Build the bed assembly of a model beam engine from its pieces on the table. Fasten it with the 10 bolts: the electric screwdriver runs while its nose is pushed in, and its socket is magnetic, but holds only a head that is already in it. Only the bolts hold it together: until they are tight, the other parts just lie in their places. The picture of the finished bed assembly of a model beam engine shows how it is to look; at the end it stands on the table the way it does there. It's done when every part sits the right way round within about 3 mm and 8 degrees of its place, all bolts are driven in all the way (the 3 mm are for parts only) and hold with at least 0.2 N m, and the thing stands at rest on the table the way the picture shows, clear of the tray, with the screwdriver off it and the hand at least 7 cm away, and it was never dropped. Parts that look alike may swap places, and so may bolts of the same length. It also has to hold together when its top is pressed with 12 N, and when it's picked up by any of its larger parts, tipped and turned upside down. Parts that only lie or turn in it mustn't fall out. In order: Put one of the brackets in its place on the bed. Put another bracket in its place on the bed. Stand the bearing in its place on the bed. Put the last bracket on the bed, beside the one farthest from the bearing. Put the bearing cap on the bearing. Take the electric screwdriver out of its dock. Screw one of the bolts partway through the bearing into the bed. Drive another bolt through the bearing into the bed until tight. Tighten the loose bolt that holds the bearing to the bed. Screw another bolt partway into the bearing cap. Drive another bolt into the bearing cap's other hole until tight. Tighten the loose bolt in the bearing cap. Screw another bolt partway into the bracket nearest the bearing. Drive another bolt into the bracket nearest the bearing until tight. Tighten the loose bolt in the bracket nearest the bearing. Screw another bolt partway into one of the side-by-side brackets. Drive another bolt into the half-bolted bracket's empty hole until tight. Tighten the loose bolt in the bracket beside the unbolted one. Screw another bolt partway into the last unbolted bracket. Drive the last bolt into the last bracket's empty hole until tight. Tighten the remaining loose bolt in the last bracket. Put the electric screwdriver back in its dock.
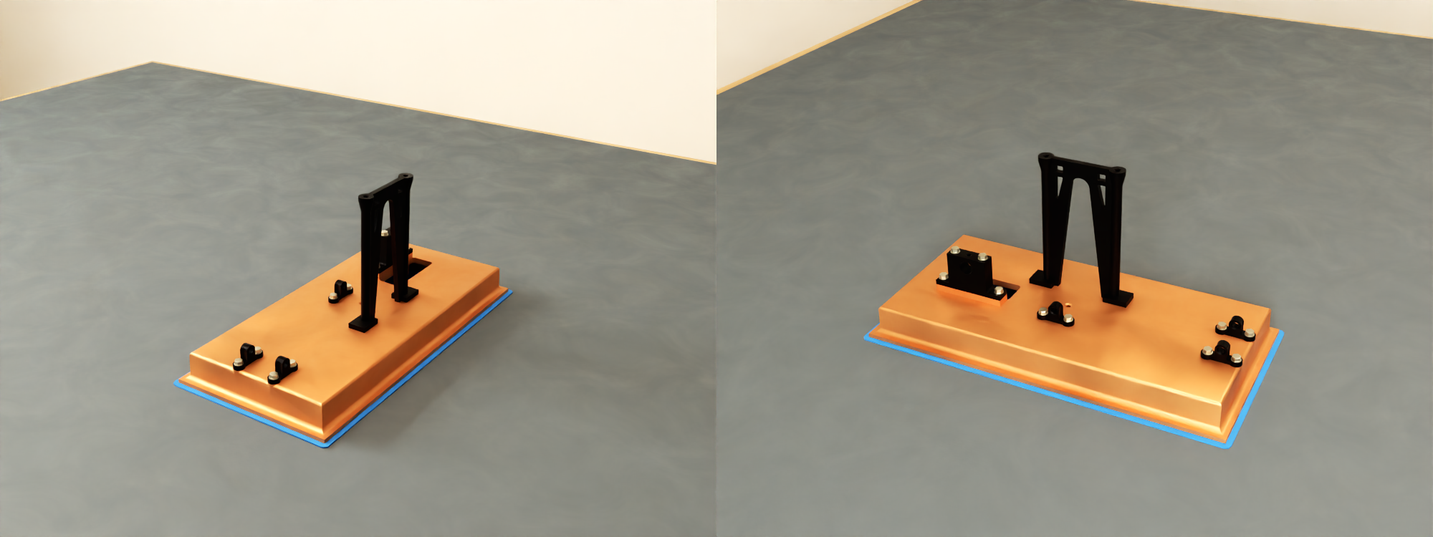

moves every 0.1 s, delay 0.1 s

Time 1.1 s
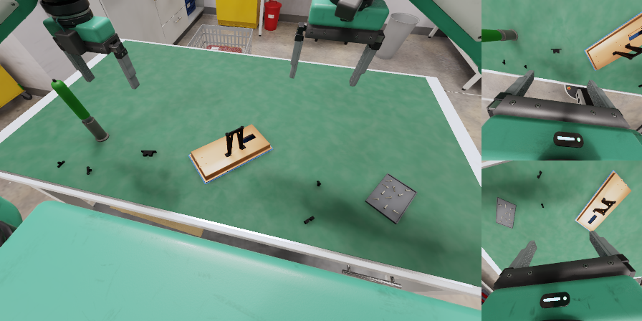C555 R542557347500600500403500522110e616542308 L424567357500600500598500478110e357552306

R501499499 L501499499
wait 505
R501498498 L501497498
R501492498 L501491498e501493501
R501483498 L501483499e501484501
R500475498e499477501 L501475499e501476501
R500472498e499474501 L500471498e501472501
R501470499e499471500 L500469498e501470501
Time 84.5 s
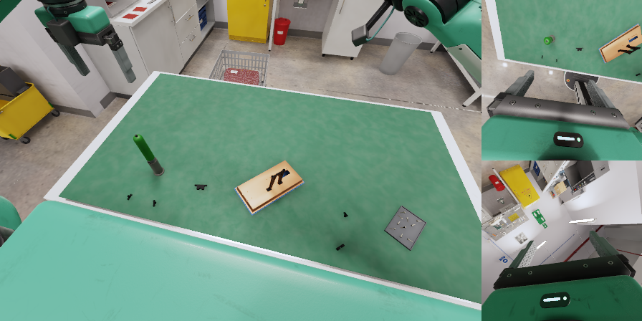C555 R551517392461492592411475461110e639559289 L423563357500600500598500478110e357548306

R492482471538489478500e512516482
R486494463537487475500
R481507458534486472500
R478523455531485469500
R478537453529484466500e511508480
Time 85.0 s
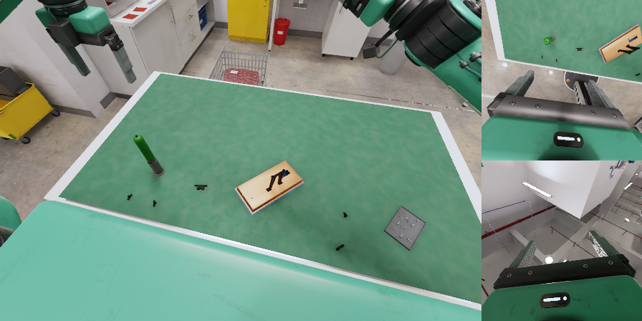C555 R545516376435466568425538447110e644566281 L423563357500600500598500478110e357548306

R480551453525483464500e510510480
R485565455522484462500e509511481
R492575458519484461500e508509481
R501582461515484460500e508508482
R511586464512485459500e507506482
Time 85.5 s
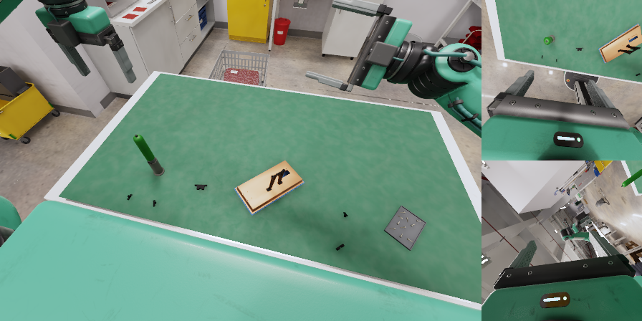C555 R538551352406504533491592462110e651571268 L423563357500600500598500478110e357548306

R521589467509486459500e507507482
R531583470506487460500e506504484
R539581472503488461500e505504484
R546572475501490463500e504503485
R551565476500491464500e504502486
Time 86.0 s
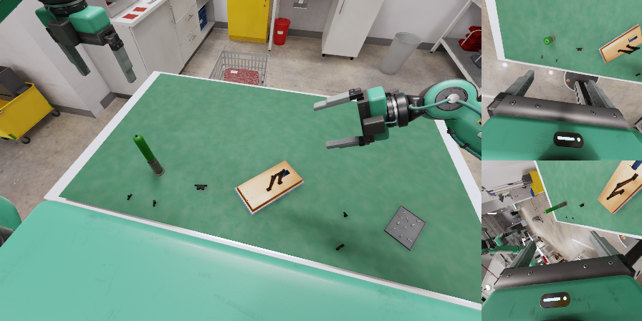C555 R554594338424563516559577478110e654574258 L424564357500600500598500478110e357549306

R554557478499492466500e504502488
R555547479497494468500e503502489
R553537481496495471500
R550530482496496473500e502501492
R547523483497497476500
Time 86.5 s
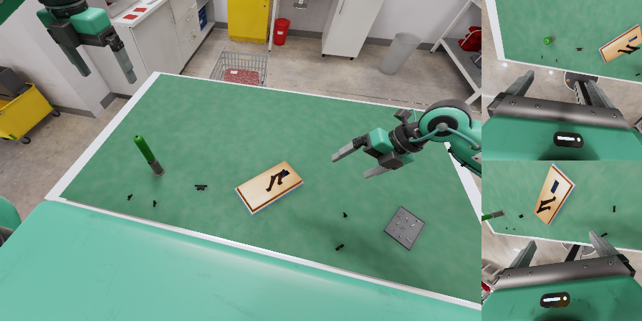C555 R582618328467594507593534484110e657574251 L424564357500600500598500478110e357549306

R541517485497499480500e502502493
R536512487497499483500
R530509489496499485500
R523505491497499488500e499502498
R516503493498500492500
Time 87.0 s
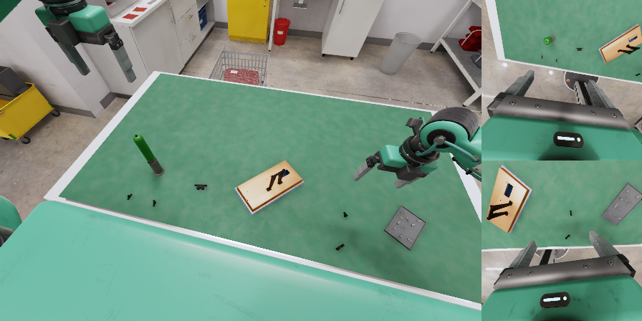C555 R599623323494600501599506485110e658573248 L423563357500600500598500478110e357548307

R510501494499500495500
hold
hold
hold
hold
R500500499
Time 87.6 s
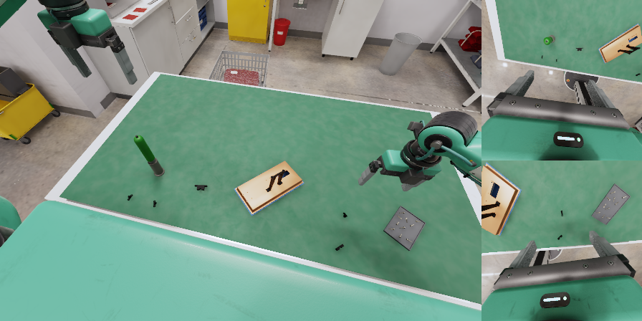C555 R602625321500600500599500485110e658574246 L424564357500600500598500478110e357549306

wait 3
R500504499500500500492 L499504498500501499496
R500513499 L495515495499504498500
R500525499500500500484 L490529491498508497491
R499536499 L485540489497512495500
R500544498501500500484 L483546488497516493493
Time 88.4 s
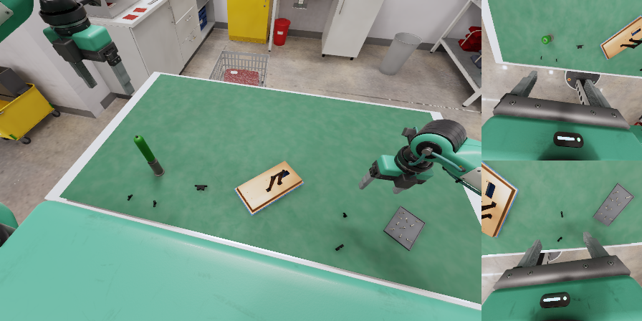C555 R602635322500600500599500485087e657578246 L420575355504600497595495468098e352551298

R500548497 L484548488497519492500
R500547496500500500485 L485547488498520492493
R499548497 L484547488499520491500
R499548498501500500485 L483547489500521490492
R499548498 L483546491501522491500
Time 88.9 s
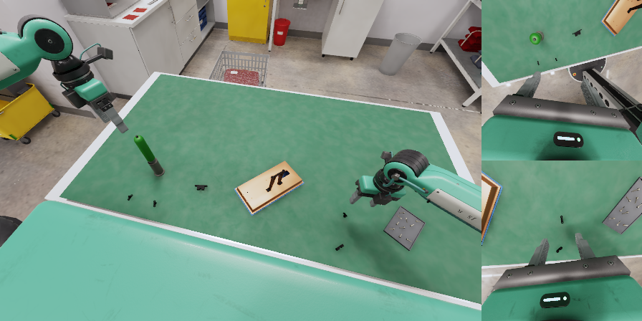C555 R602660321500600500599500485040e654587245 L411600349517598490575480437076e345552281

R501546497501500500488 L483546492503523491493
R502542498 L483545492505523492500
R502534498e495511505 L483545492506523493492e497500488
R501525499 L481548492506523494500
R500514500 L480549493507522495493
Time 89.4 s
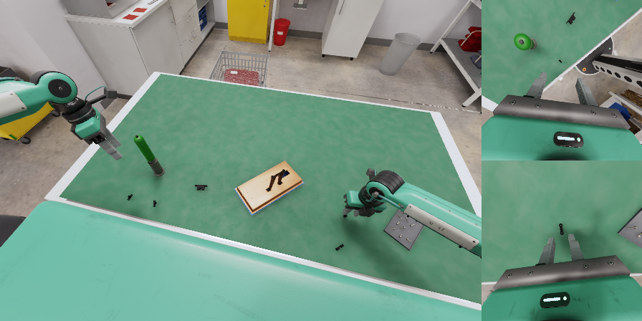C555 R603680320500600500599500485028e651593247 L402624346526596488540478411061e343550274

R500506499 L481547493508522496500
R500502499500500500503 L481546493509522497492
L481545493508522499500
R500499499500500500497 L480547493508522500493
L480547494508521501500
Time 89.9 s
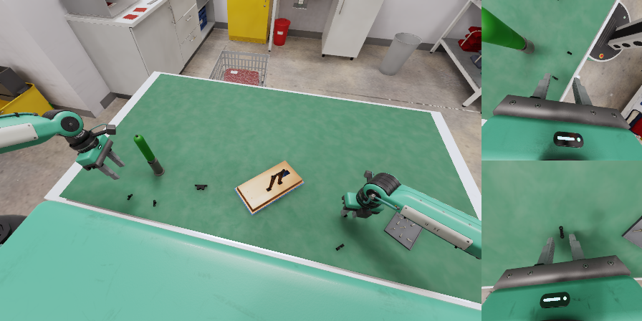C555 R602681320500600500599500485026e651594247 L392650342526596490501489401039e343551275

L479548493507519502492
L481548492507517502500
L484548493506515502494
L489544495504512502500
L494538498503508502500
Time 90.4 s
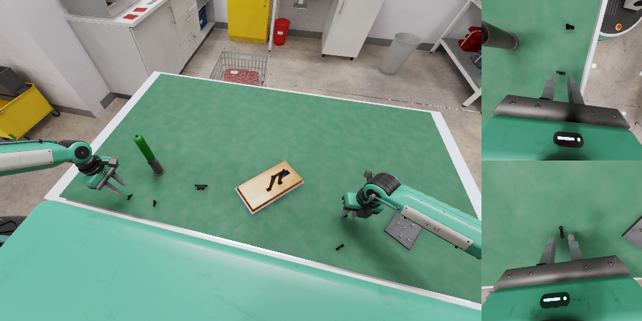C555 R602681320500600500599500485027e651594247 L383675339521598493472499404025e345557281

L498527499
L500515499
R501499499 L500505499500500500500
hold
L501499499
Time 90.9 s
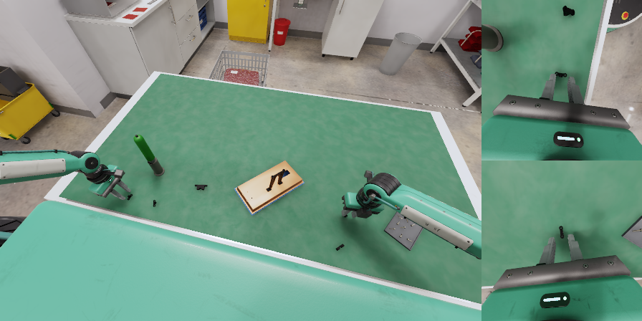C555 R603681320500600500599500485027e651594247 L382683339520598493469500405025e347561284

L501499499
hold
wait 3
L500499499500500500494
L501501500
L501504500500500499500
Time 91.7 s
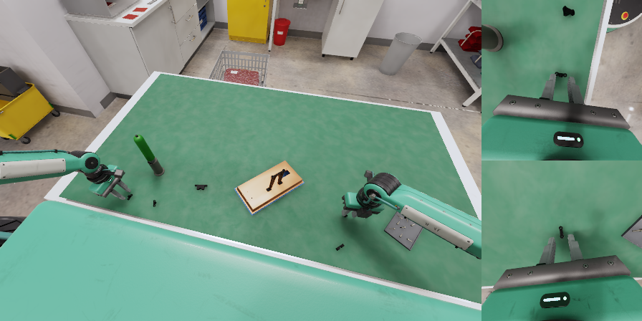C555 R603681320500600500599500485027e651594247 L382683339520598493469500405019e347562284

L501507500e503503508
L501509499
L501507499
L500505498
hold
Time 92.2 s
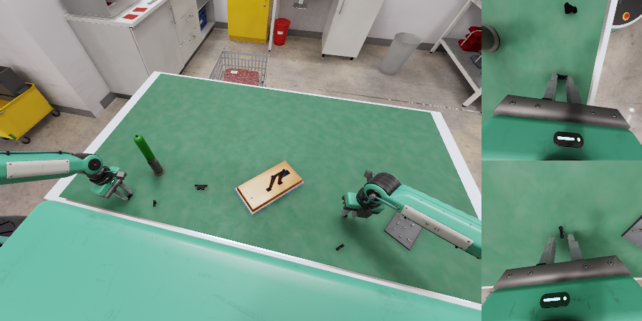C555 R603681320500600500599500485027e651594247 L383687339521598493469500405019e348563287

L501500499
L501499499500500500481
L501499499
hold
hold
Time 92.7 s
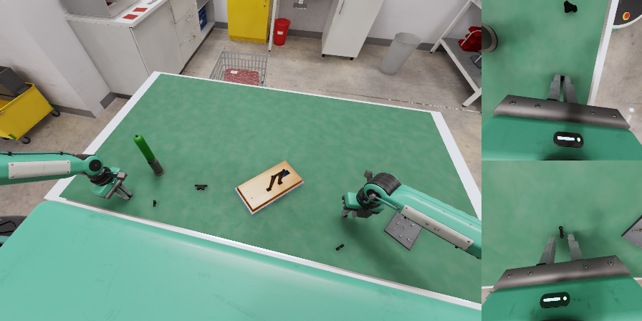C555 R603681320500600500599500485027e651594247 L383688339521598493469500405008e348563287

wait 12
L500493499
L500482498
L508473496500501500500
L523471491500502500500
L537477486500504500500
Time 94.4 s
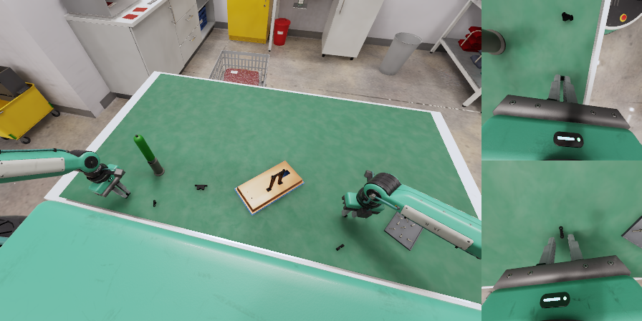C555 R603681320500600500599500485027e651594247 L387679338521598493468500405008e346559283

L545486483500505500500
L549494482500505500500
L551497482500505499500
L552497485500506499500
L552496489500507500500
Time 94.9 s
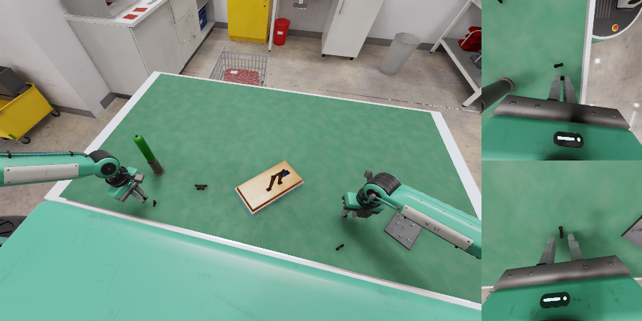C555 R603681320500600500599500485027e651594247 L411675330520598491459500409008e347562286

L553495494500507500500
L552495498500507500500e517519530
L552496501500508500500
L550496504500508500500
L551497504500508500500
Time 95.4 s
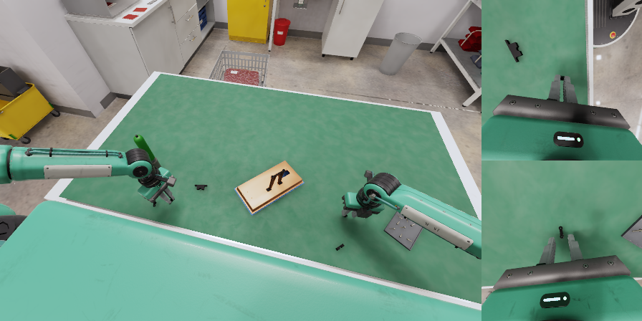C555 R602681320500600500599500485027e650594247 L436673330518598489448500414008e354570298

L551497505501508500500
L551497506501508500500
L551497507500508500500e536518536
L552497507500508500500
L550497506501508500500
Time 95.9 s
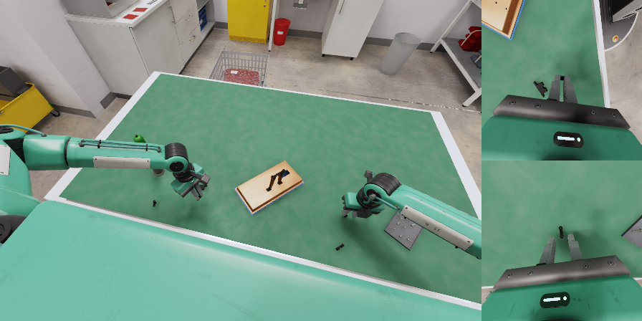C555 R602681320500600500599500485027e650594247 L465672334516598486435500424008e373582319

L551496506501508499500
L550495508500508500500
L549494510500507500500
L549494512500507500500e547506525
L548495515501507500500
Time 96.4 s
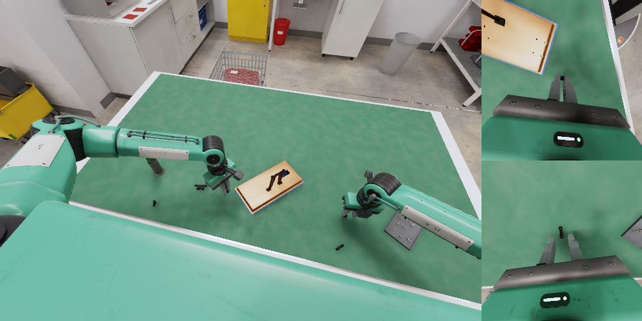C555 R602681320500600500599500485027e650594247 L491670339514598485426500433008e395589333

L549496518501507500500
L547497520501507499500
L545497523500506499500
L544499524500505500500
L545500524501505500500
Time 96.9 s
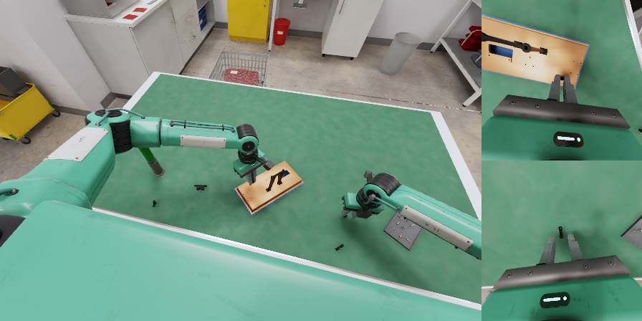C555 R602682320500600500599500485027e650594246 L515669351512598483418500442008e420592341

L541505522501504500500
L533513518501503500500
L521520512e531508499
L508521505
L500515501501500499500
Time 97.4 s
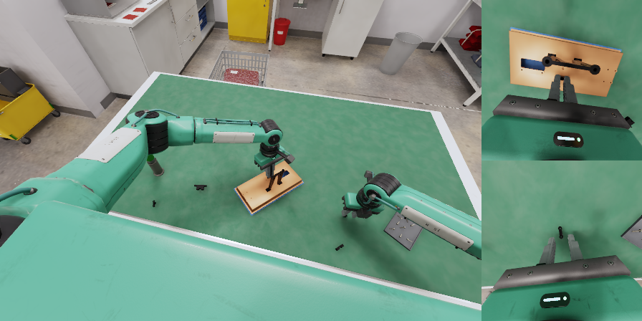C555 R602681320499600500599501485027e650594246 L530676359511598483416500446008e438594342

L497507499
hold
hold
hold
hold
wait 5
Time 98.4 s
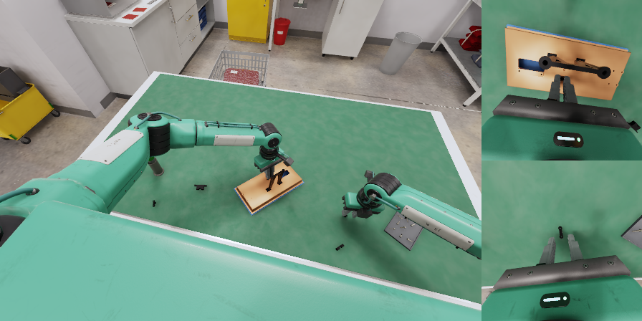C555 R602681320500600500599501485027e650594246 L530678359511598483415501447008e438596342

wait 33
L498500500
L497501500
L496503500
L495504500
L496504500
L497503500
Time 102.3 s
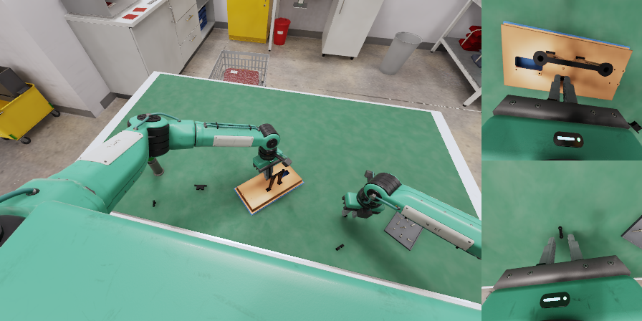C555 R602681320500600500599501485027e650594246 L528680359511598483415500447008e438596341

L498503499
L499502499
hold
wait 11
L500500500500499500500
hold
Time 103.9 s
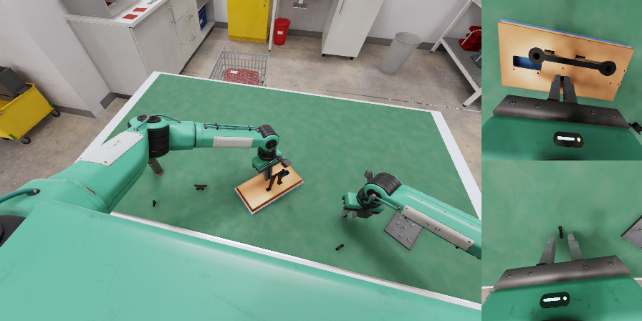C555 R602681320500600500599501485027e650594247 L528681359511598483415501447008e438597341

hold
hold
hold
hold
hold
hold
hold
hold
hold
hold
hold
L499500500
hold
L499500501
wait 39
L498499500
L498499500500500501515
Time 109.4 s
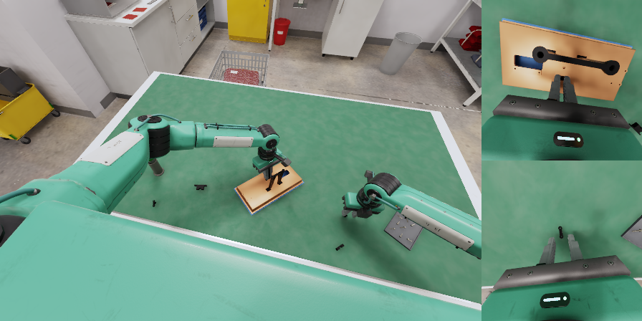C555 R602681320500600500599501485027e650594247 L528681360511598483416500446008e438597341

L499499500500500500509
L499499499500500500500
hold
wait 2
L499498500
L498491500
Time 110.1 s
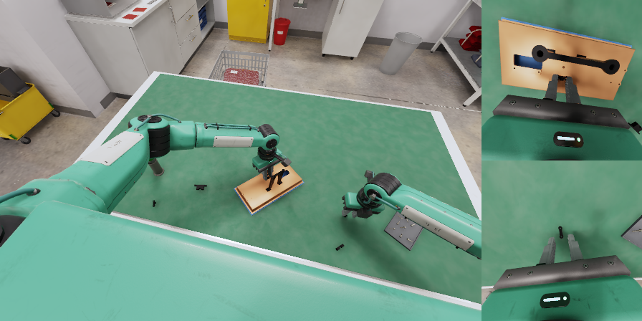C555 R602681320500600500599501485027e650594246 L528681360511598483416500446017e438597341

L497480501
L494468495495496494500
L492460487490492487504e464493500
L490462482486488483500
L492466480484486480500
